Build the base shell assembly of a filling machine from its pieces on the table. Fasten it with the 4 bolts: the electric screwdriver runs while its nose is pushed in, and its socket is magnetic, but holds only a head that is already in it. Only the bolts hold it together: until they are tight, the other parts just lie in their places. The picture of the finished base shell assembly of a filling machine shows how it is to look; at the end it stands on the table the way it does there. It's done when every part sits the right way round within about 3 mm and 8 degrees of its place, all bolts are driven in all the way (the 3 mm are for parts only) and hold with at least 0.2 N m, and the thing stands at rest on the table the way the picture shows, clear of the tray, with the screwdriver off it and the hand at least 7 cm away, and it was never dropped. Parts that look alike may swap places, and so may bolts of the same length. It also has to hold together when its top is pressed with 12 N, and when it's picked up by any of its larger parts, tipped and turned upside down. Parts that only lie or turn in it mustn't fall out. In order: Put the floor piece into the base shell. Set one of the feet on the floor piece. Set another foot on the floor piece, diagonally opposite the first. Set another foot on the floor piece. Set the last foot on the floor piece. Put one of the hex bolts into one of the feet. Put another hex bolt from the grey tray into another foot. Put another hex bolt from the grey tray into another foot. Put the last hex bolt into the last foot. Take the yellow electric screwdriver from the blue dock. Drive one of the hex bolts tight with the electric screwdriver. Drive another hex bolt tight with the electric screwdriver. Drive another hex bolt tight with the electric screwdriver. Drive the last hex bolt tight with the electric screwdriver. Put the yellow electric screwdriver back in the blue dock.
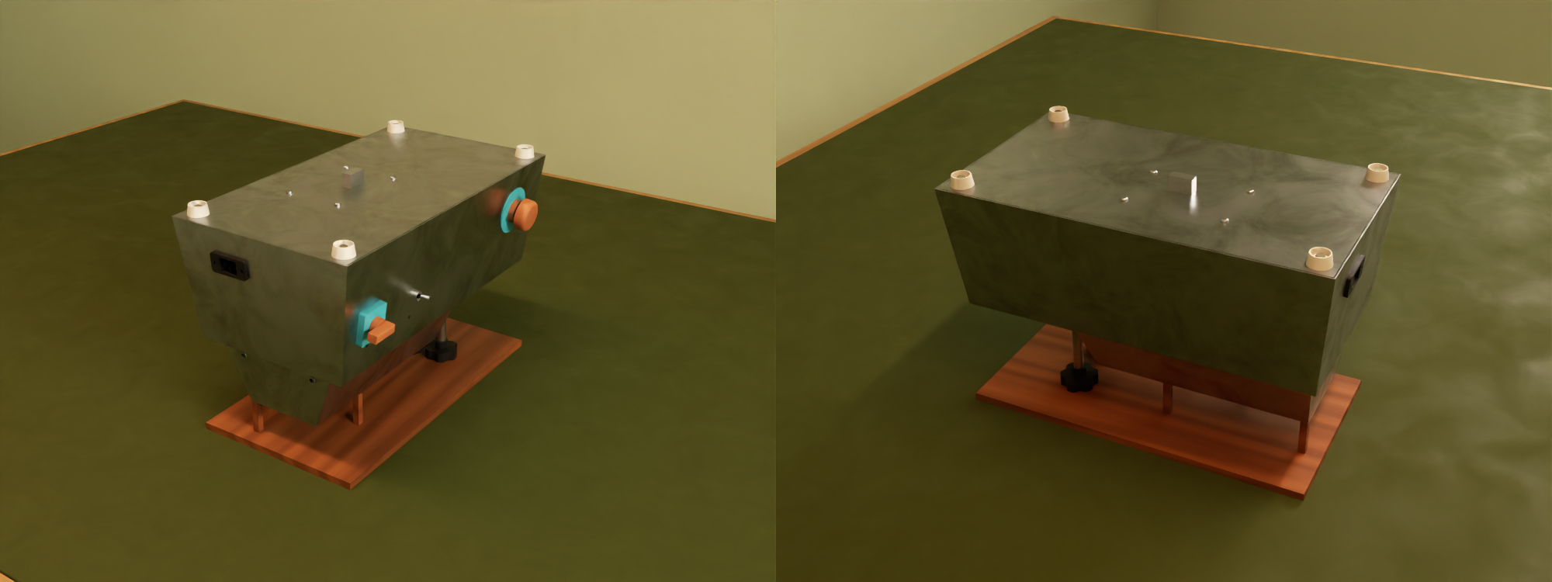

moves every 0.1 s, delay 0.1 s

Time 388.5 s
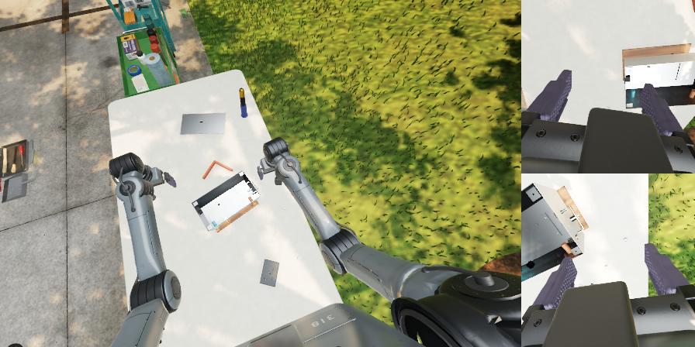C568 R514701332499600500594501535094e558646252 L405691314500600504595499531094e438639227 E480569

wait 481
E503500
E521500
E547500
E569500
E573500
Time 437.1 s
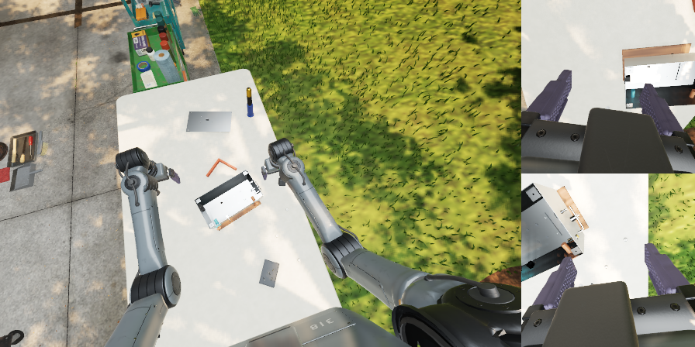C569 R514703327499600500595501530094e555649246 L404694314501600504596499526094e434642227 E485569

E554500
hold
hold
hold
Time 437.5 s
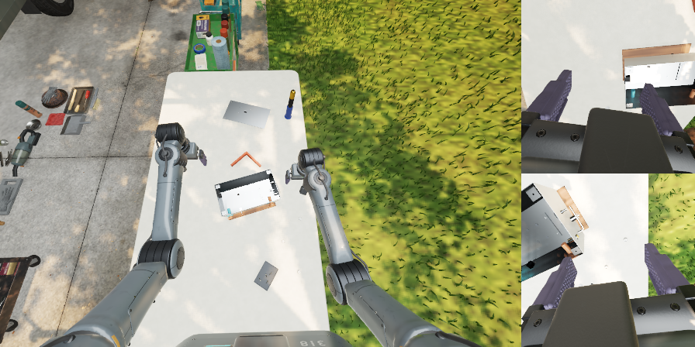C569 R540706322499600501600501504094e558651233 L431696339501600503600499500094e436644246 E499569

hold
hold
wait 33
R501495501503499501500 L496501497501501501460
R502487502509499502500 L488504491503502502460
